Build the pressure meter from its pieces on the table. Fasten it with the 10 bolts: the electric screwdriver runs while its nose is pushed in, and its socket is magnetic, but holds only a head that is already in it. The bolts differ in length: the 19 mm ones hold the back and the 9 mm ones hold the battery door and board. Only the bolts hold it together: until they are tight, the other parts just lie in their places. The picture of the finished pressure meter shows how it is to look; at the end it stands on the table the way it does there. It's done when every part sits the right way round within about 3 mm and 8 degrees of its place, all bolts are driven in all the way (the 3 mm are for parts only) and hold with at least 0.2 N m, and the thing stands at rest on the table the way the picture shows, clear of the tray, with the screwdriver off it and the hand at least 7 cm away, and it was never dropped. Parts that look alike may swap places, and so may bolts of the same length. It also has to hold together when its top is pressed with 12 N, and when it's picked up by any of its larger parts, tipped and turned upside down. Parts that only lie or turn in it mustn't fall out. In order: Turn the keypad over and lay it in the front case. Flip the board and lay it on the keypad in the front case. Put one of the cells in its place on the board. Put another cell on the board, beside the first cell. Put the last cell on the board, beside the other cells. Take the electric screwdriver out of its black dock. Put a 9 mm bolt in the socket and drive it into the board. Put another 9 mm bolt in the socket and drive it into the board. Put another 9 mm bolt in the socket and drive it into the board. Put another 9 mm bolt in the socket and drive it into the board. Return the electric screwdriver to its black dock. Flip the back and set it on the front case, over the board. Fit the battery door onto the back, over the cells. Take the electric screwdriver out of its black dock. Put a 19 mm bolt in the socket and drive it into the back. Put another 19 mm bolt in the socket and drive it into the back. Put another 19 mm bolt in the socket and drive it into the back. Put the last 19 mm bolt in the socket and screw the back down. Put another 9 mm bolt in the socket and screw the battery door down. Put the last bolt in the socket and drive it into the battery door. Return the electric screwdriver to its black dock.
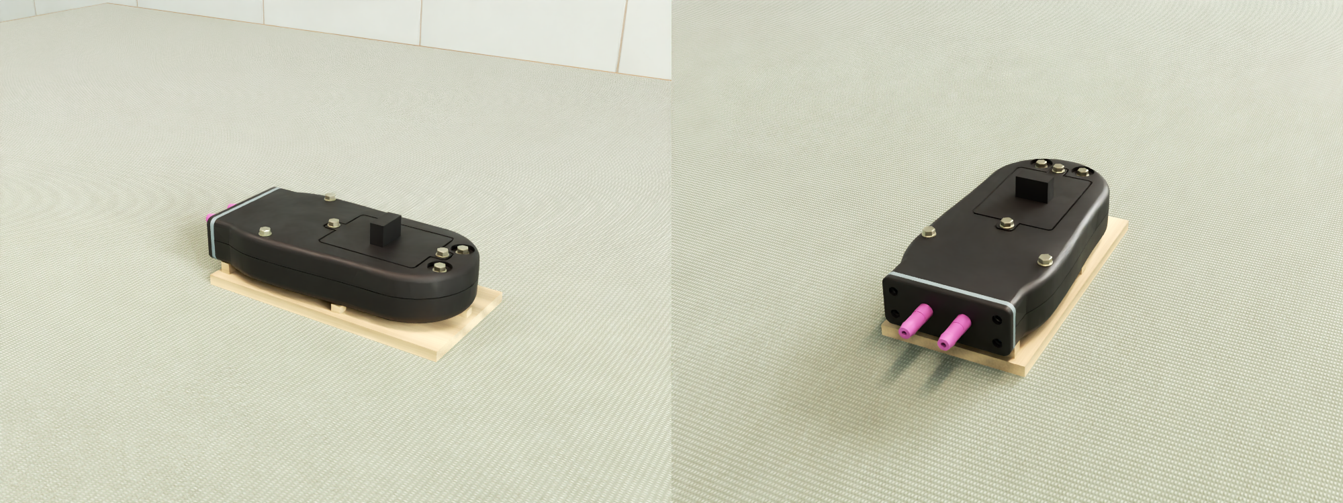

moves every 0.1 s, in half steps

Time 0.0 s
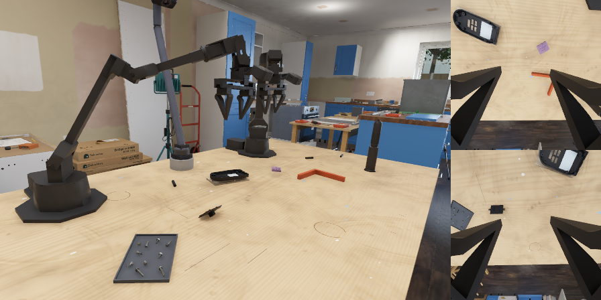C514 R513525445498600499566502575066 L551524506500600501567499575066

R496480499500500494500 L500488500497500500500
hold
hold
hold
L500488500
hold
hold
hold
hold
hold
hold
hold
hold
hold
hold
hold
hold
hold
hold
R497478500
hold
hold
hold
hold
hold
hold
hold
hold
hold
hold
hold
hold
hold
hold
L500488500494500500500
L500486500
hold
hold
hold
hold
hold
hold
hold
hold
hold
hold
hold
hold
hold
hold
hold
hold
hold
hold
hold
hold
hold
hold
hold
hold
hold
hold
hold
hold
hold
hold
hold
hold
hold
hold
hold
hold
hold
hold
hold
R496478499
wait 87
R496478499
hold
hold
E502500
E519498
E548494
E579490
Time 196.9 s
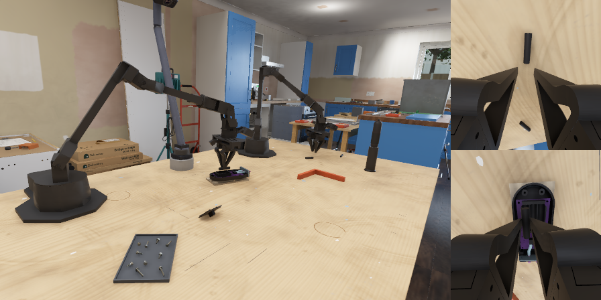C514 R508574479497600503453496588009 L626578578501600498465502594022

hold
hold
hold
hold
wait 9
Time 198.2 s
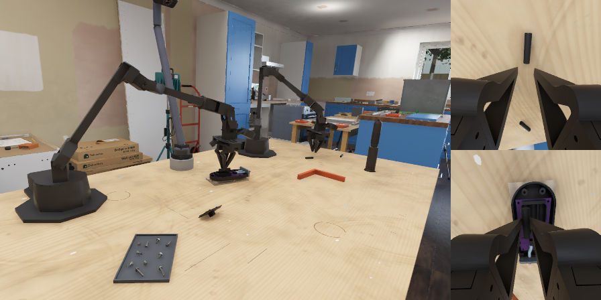C514 R508575479497600503454496589009 L626578578501600498465502594022

hold
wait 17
R505482503506502489500
R508470503513502478500
R511462503516502467500
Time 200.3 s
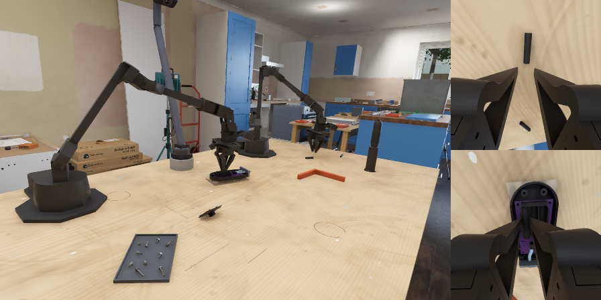C514 R508577479498600503454496589009 L626578578501600498465502594022

R514450504519502461500
R512450505518502466500
R508460503513502475500
R507464502
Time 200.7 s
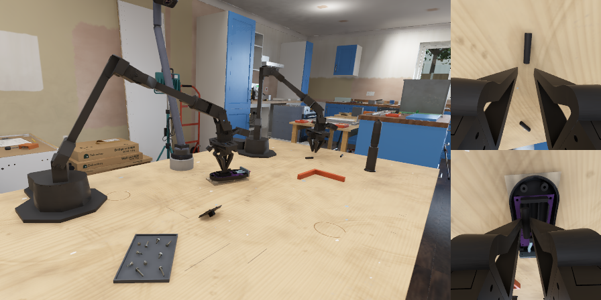C514 R509577479512599510454497589009 L626578578501600498465502594022

R505464503
R504462502
R501460501
R501468501503500495500
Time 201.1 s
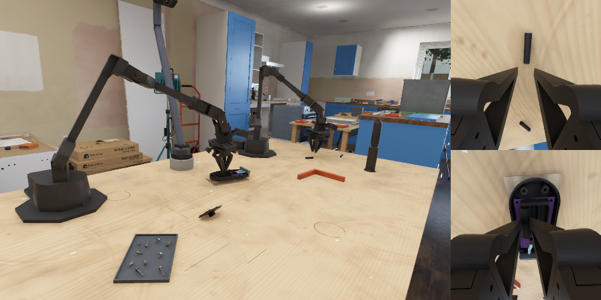C514 R508577479513599510454497589009 L626578578501600498465502594022

R501480501500500500500
R501486501497500505500
R503488503494500511500
R504494504492500515500
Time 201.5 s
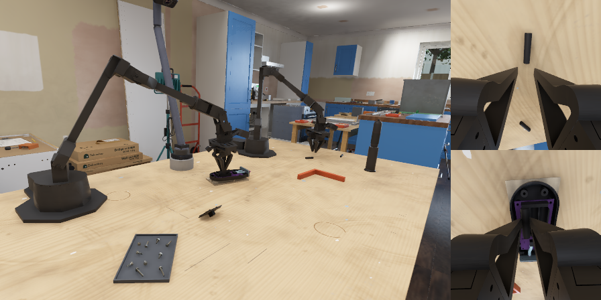C514 R507577478508599508455497589009 L626578578501600498465502594022

R504494504492498518500
R503492503492498515500
R503492503495498512500
hold
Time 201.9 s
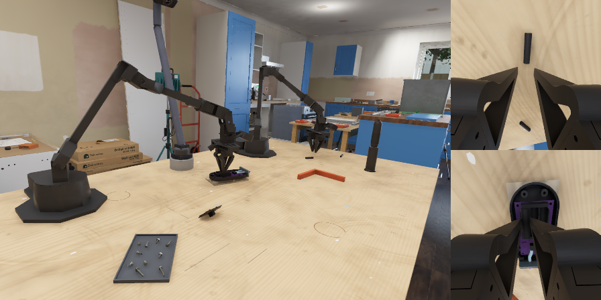C514 R507578478500600504454496589009 L626578578501600498465502594022

hold
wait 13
R507484505
R507478505502500496500
R505474503503500495515
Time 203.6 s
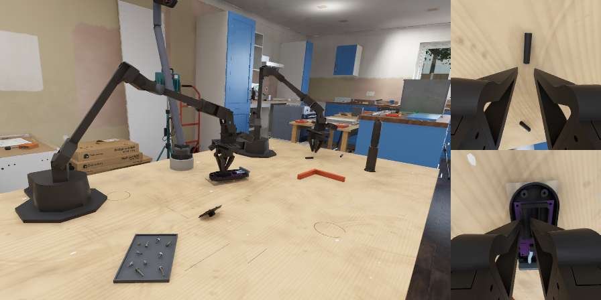C514 R507578478497600503454496589009 L626578578501600498465502594022

R505472503503500495505
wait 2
R508470503503500492500
R510460505
R511448503505500490500
R511434503506500489500
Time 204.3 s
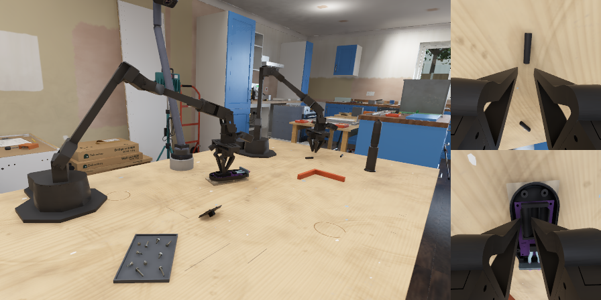C514 R507578478497600503454496589014 L626578578501600498465502594022

R516420499506500489540
R521408487506502486540
R523402469506504486540
R525406440506506486533
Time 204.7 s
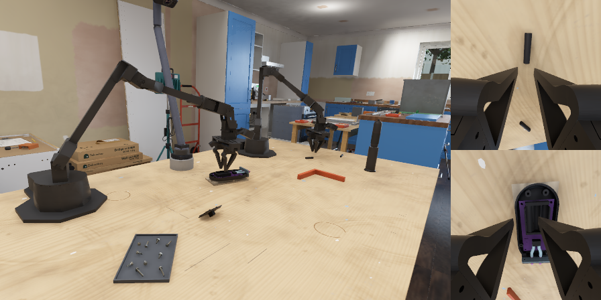C514 R508574476498600503455496589038 L626578578501600498465502594022

R528410414505508488500
R529416391505510488500
R524424374504512486500
R520428367504512486500
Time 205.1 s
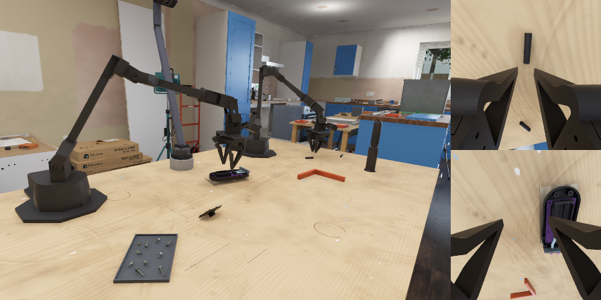C514 R511567465500600504458496590062 L626578578501600498465502594022

R515430363502514485500
R509432363502514485500
R502434364502514485500
R495436365501514483500
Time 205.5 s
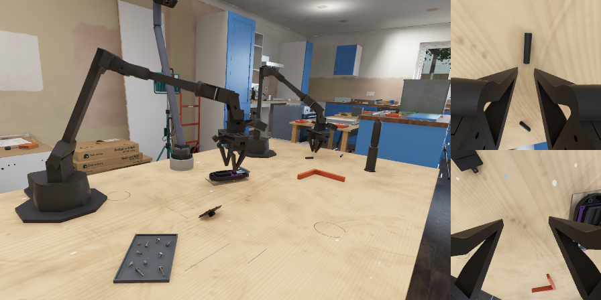C514 R513563444503600504464497593062 L626578578501600498465502594022

R488438366499514484500
R482442366499514484500
R475448367499514487500
R468456368498514489500
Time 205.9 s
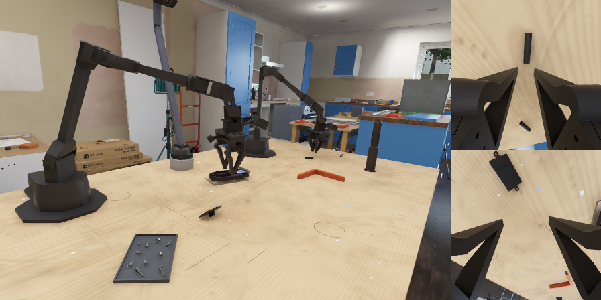C514 R510558421507600504471498596062 L626578578501600498465502594022

R462464370498514491500
R455472371497514494500
R448480372497516494500
R442484375499516496500
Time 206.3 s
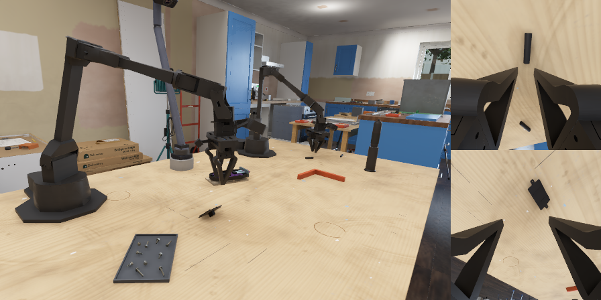C514 R504559402506600503478499597062 L626578578501600498465502594022

R435488379497516497500
R430490386497516497500
R425490390497516497500
R422492395497514497500
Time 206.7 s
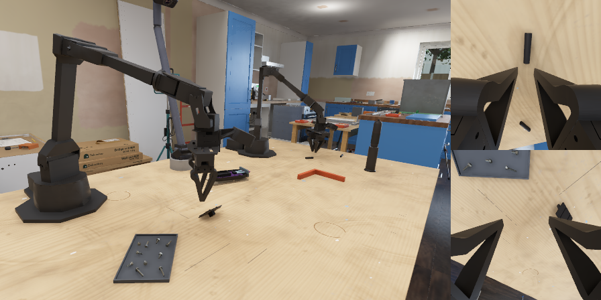C514 R494561384504600503485498599062 L626578578501600498465502594022

R421494402497514497500
R428500417497512497500
R437510433497512497500
R455524452499508499500
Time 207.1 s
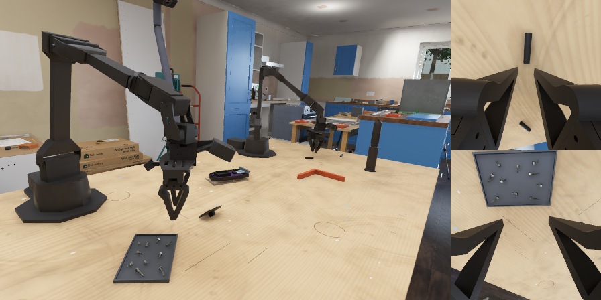C514 R482565371501600503492497600062 L626578578501600498465502594022

R468532470500506500500
R483530483
R492524491
R499508496499500499500
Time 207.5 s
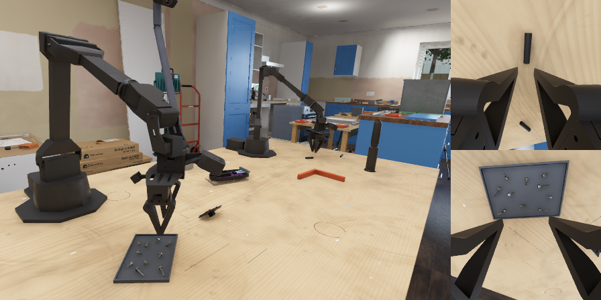C514 R478570367501600503495497600062 L626578578501600498465502594022

R502492496497500497500
R503488497
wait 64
L501492499
L496490496499500496500
L491490492
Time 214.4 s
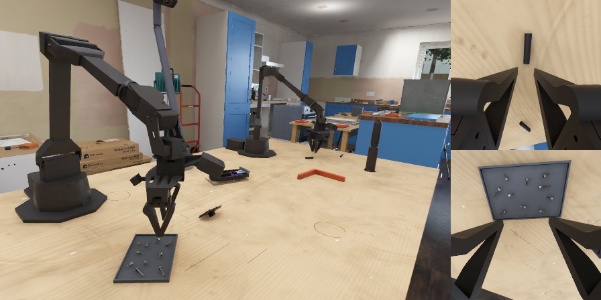C514 R478571367501600503495497600062 L626578578501600498465502594022

L481492490
L477494489
L475500487497500494500
L477510489
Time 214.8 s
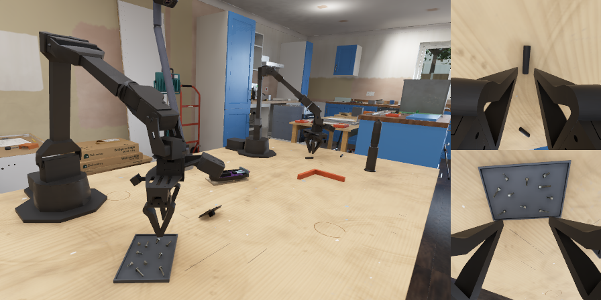C514 R478571367501600503495497600062 L622580577500600499465501594022

L479522492499498499500
L485526495
L490526495500498500500
L495524497
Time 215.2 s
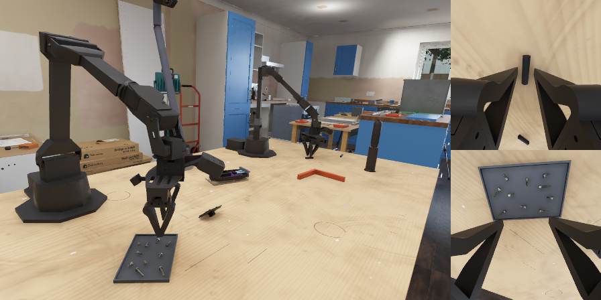C514 R478571367501600503495497600062 L619584576500600498464502593022

L496518498
hold
L499506499
L501500499
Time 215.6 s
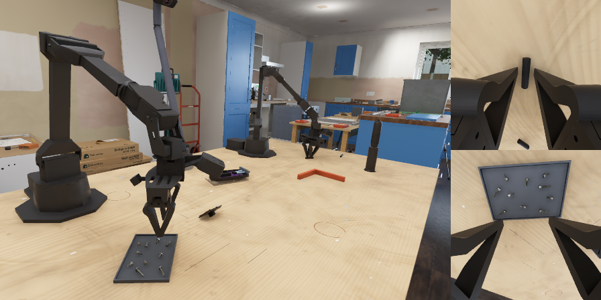C514 R478571367501600503495497600062 L619585576500600499464501593022

L506494497500500497500
L509490498499502496493
hold
hold
L509490498499500496494
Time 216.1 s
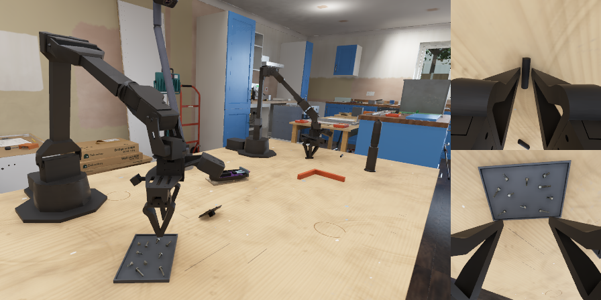C514 R478571367501600503495497600062 L619585576500600499465501594015

hold
L509490498499500496496
hold
hold
hold
hold
hold
hold
hold
hold
R504486496
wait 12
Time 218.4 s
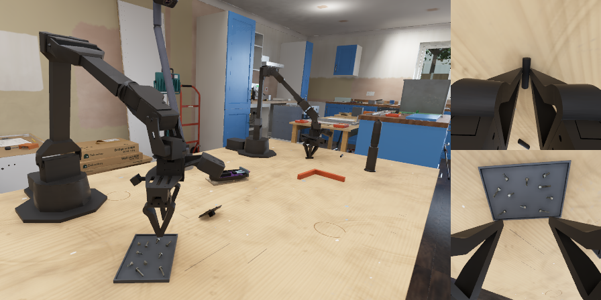C514 R478571367501600503495497600062 L619585576500600499465501594010

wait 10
L510484496
L514474495499500493500
L516464491498502491500
L519454486496506490500
L521444473496514490500
